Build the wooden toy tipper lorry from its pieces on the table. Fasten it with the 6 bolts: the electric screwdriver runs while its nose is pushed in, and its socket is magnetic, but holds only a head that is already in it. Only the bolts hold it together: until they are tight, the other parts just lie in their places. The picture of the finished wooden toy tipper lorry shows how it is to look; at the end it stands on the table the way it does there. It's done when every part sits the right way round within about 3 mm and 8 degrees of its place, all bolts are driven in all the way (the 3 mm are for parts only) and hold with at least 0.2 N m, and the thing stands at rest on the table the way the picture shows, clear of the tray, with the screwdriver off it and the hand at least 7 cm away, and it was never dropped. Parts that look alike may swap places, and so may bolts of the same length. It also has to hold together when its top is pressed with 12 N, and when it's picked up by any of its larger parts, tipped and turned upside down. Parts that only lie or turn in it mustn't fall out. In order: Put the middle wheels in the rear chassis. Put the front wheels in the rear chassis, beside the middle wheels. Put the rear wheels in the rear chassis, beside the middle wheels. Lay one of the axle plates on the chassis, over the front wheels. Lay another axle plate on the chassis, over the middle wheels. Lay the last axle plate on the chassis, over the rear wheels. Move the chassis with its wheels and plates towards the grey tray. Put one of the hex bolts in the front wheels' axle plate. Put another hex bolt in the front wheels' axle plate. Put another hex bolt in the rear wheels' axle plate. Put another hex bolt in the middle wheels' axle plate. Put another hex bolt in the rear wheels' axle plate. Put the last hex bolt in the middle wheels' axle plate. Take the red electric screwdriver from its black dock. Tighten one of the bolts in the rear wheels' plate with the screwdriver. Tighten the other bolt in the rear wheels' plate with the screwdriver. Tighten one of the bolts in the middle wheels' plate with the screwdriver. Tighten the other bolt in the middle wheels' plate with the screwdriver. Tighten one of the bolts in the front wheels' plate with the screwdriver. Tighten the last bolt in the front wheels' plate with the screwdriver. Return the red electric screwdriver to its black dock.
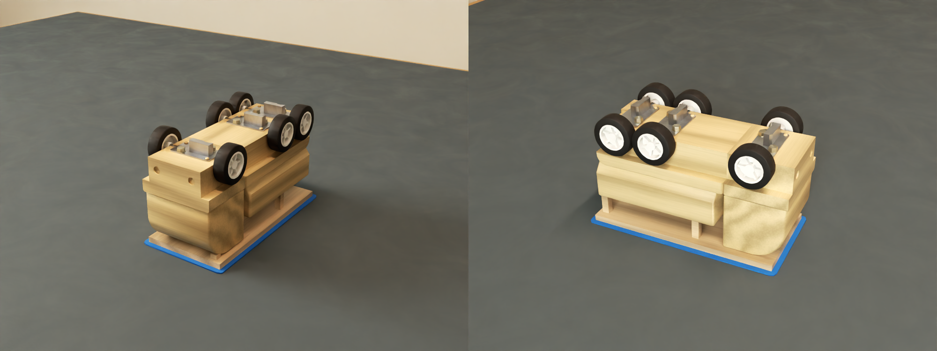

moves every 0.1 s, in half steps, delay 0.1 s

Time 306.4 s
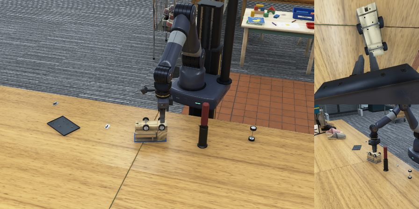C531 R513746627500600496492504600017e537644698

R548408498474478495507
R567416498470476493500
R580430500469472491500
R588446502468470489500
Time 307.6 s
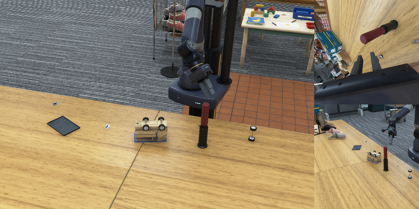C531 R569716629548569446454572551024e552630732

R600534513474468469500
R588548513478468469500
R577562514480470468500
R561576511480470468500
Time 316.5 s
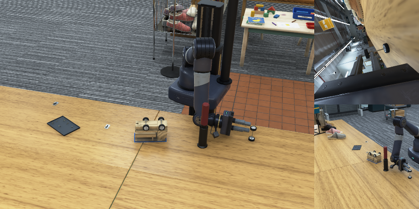C531 R617760633597505475496600501024e559675665

hold
R498498501500500500476
R499498503
hold
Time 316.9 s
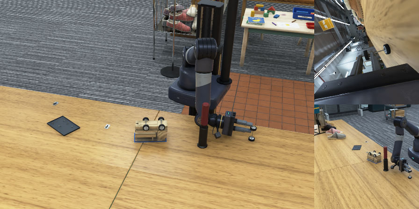C531 R618760633597505475496600501023e560675665

hold
hold
R498498501
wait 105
R499490503
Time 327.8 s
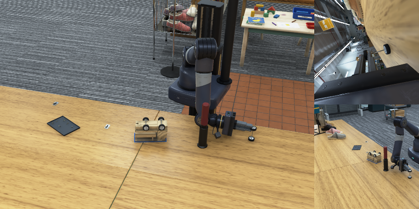C531 R618760633597505475496600501010e560675665

R500476500
R498454504498496504500
R493430511495490508500
R479416523491484512500
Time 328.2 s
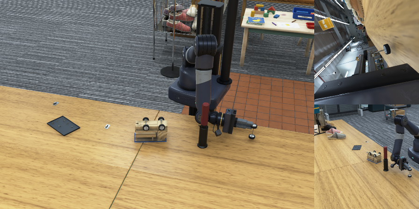C531 R618755633597506476494600501010e559670668

R464420534489480516500
R451430547487474520500
R441438557483470522500
R431446567483468525500
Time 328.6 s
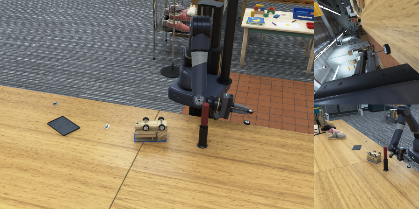C531 R611739640598516489483598491010e553653683

R424458571482468528500
R418468572480466532500
R413476573478464533500
R411484569479464534500
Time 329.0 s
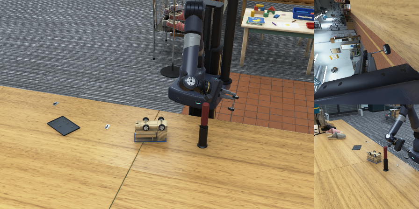C531 R595729654593537508467590471010e548641701

R406494561478462537500
R403500548477462538500
R395502539477462538500
R387504530476462541500
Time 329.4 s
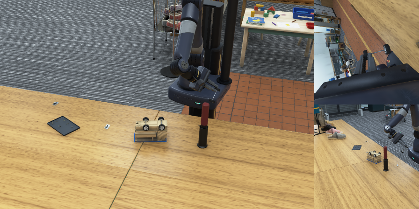C531 R574727667575562522456572447010e546635715

R384504518477462543500
R382504503478462544500
R381506487480462543500
R381506475480462543500
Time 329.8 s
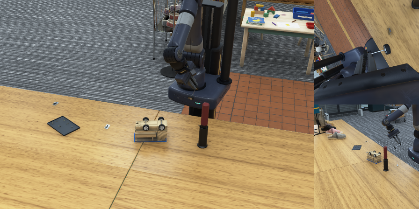C531 R549728671545585526456547423010e547632723

R385504466481464542500
R388506459482464544500
R393512453484466543500
R395516448486466542500
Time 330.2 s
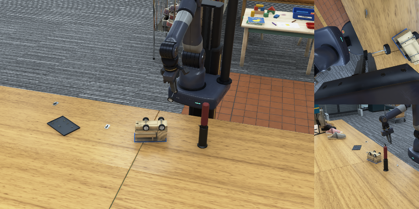C531 R524729664510597520468522408010e546633722

R399520443488468541500
R404524440488470538500
R412532437492472536500
R423544440492474533500
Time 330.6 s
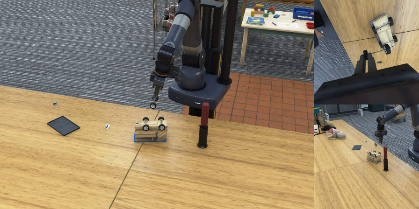C531 R502733652477597510487507401010e543635715

R436558450493476530500
R457558468496482524500
R481546484498490515500
R494528494500494507500
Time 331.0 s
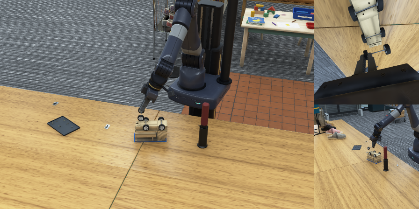C531 R487744641456590500502501400010e538640704

R500514500
hold
hold
hold
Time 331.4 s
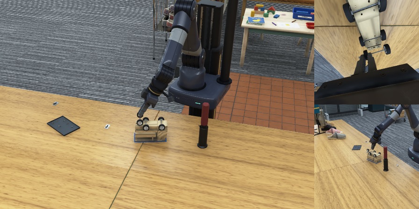C531 R487748640453588499505502400010e538642702

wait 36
R499498503499500498500
R498500504500500493500
R496504505499500484500
R495508503501500471500
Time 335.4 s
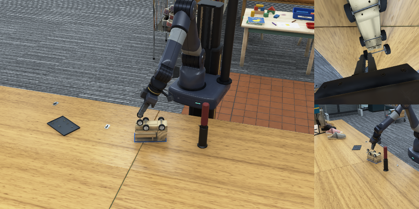C531 R487748641457590499505502400010e537642702

R495510503501500460500
R495512503502500454500
R496510500503500456500
R497506499501500467500
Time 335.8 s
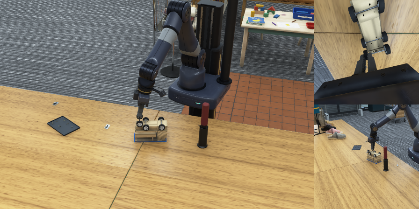C531 R485751641486599501505501400010e530644701

R498502501500500477500
hold
R498498501
hold
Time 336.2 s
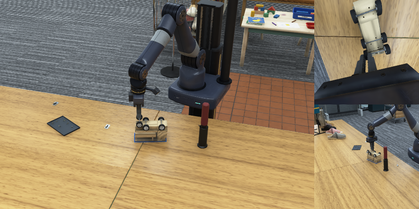C531 R485751641500600501505501400010e525647700

hold
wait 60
R501500502497500499500
R499504503493500500500
R499506503488502500500
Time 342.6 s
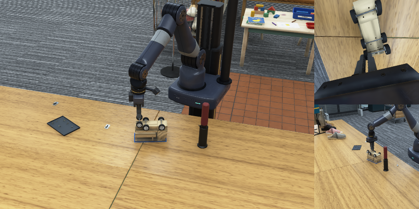C531 R485752641500600500505500400010e525647700

R499504503486502500500
R500504504486500500500
R499504506488500500500
R499506503493500500500
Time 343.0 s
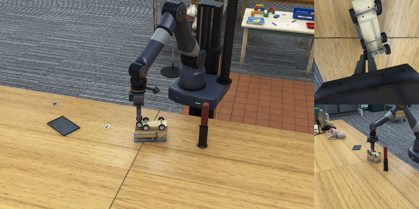C531 R485753641500599490505490401010e525645703

R501508502
R501506502
R501506502
R502504499
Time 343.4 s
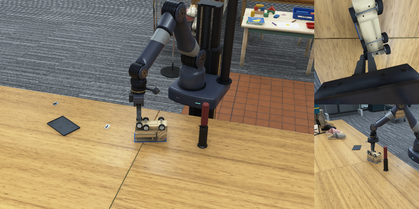C531 R485755641500599488505488401010e524645703

R500500496
R500500496503500501500
R499500498507500500500
R499502498512500500500
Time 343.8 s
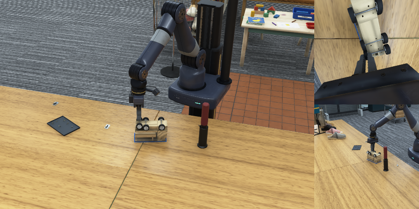C531 R485755641500599490505490401010e524645702

R499504498513500502500
R500504500510500501500
hold
hold
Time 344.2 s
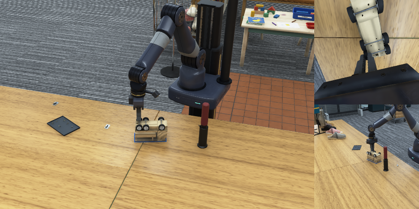C531 R485756641500600499505499400010e523648699

R500500500
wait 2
R500500500498500501514
R500500500498500501508
hold
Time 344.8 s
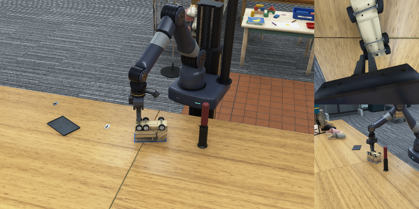C531 R485756641500600498505498400016e523648699

hold
hold
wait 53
R501494502
R499486503
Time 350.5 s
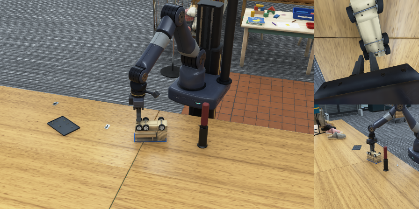C531 R485756640500600498505498400018e524648699

R498478501500502500500
R498476501500504500500
R499478503500518500500
R498482504500534500500
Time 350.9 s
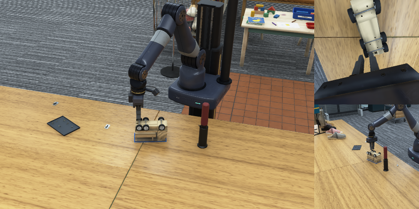C531 R485752641500600498503498400018e524646700

R494488506502548499500
R493490507502562499500
R493492511500570500500
R492494514500572500500
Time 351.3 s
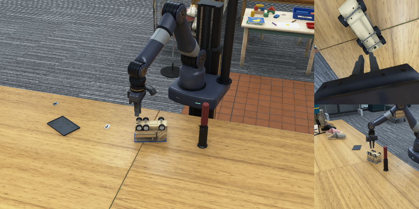C531 R484749641499600499468499405018e525646701

R491496515502574499500
R490498514502576499500
R491498512500574500500
R493498511500574500500
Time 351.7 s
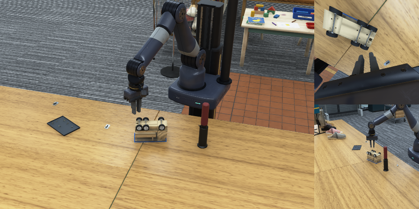C531 R482749644499600500422499437018e524645703

R492498510499574498500
R491498512499574498500
R491498512502572499500
R491498512502570499500
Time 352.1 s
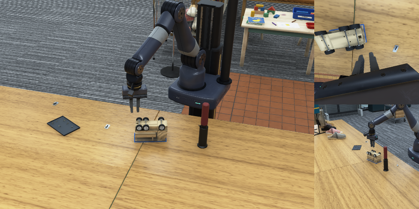C531 R480749646499600500401499489018e524645704

R491498512500562500500
R491498512499550498500
R494498509499536498500
R494500506500524500500
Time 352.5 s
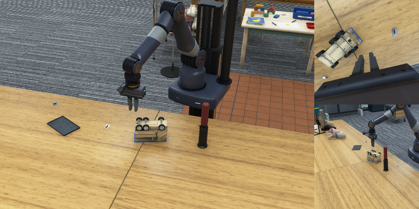C531 R478748649500600501406500535018e523645705

R498500504500514500500
hold
hold
hold
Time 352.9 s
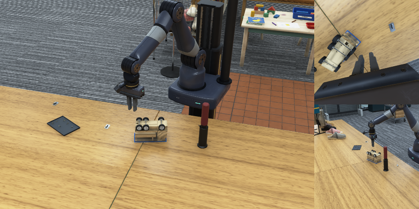C531 R477748649501600501411500546018e522645705

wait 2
B500497501
B501489505
B502476511
B502463517
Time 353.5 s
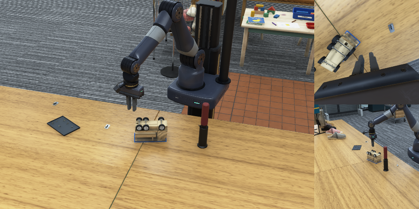C531 R476748650500600501411500545018e521645705

B503452521
B504446525
B505442527
B505439528
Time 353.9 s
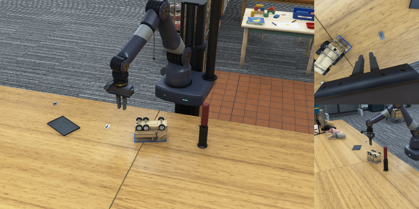C531 R463748652501600501408500539018e506645710

B504442526
B504445525
B504453522
B503465516
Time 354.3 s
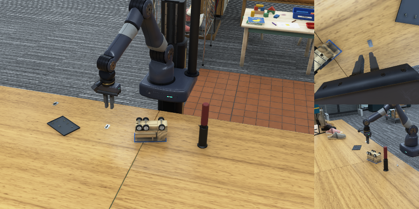C531 R448748654501600501405500532018e485645715

B501477510
B500489505
hold
hold
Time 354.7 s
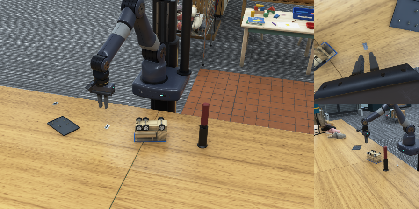C531 R443748654501600501404500529018e477645716

hold
hold
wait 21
R501504502
R501514502
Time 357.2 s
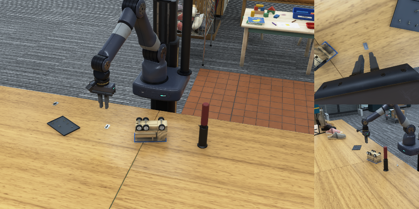C531 R443749654501600501404500529018e477645716

R501530502
R500550500
R499562498
R500570500498498501500
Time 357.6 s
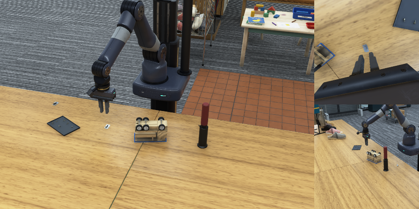C531 R443757654501600501404500529018e475647714

R500566500
R501546502
R501526502
R501512502
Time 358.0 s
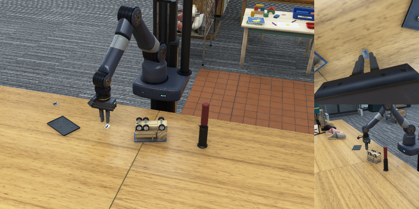C531 R443770653500600500404500528018e472652708

hold
hold
hold
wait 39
R503508503
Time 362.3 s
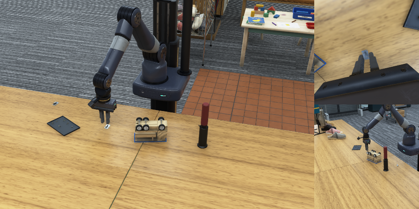C531 R443771653500600500404500528018e472653707

R508518505500502500500
R507524506
R503524503
R501518502
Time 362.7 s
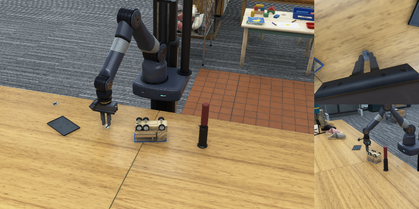C531 R444775654500600500404500529018e471654706

hold
hold
R501498502500500500482
hold
hold
